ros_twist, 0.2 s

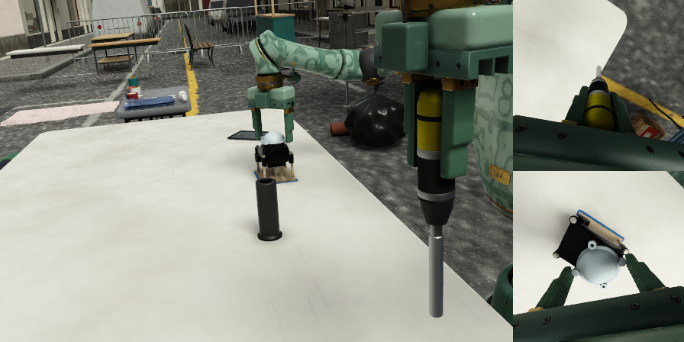R 480 -437 110, 0 1 -100, -71 70 1, 80. L 486 405 291, 0 0 -100, -25 97 0, 31. Base. Camera 693 805 428, -12 -94 -31, -98 15 -8

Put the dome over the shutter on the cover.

right_twist: {linear: {x: -0.003, y: -0.002, z: -0.023}, angular: {x: 0.00, y: 0.00, z: 0.00}}
right_gripper: {position: 0.074}
left_twist: {linear: {x: 0.000, y: 0.000, z: 0.000}, angular: {x: 0.00, y: 0.00, z: 0.00}}
left_gripper: {position: 0.021}
cmd_vel: {linear: {x: 0.000, y: 0.000}, angular: {z: 0.00}}
